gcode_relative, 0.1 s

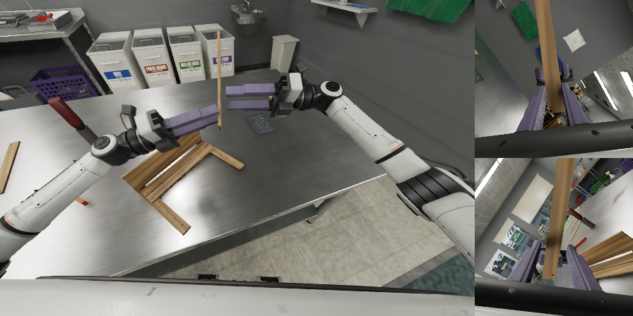R 534 31 269, -8 100 0, 42 3 -91, 50. L 491 73 251, 39 -91 14, -42 -4 91, 30. Base. Head 2 51. Camera 146 2 497, 63 2 -78, 3 -100 0

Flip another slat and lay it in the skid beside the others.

T1 G91 G1 X-0.6 Y6.6 Z-0.1 A0.0 B0.0 C0.5 S50.1
T2 G91 G1 X-1.1 Y5.9 Z-0.3 A0.2 B0.1 C0.7 S19.9
M100 (base) 0.0 0.0 3.2
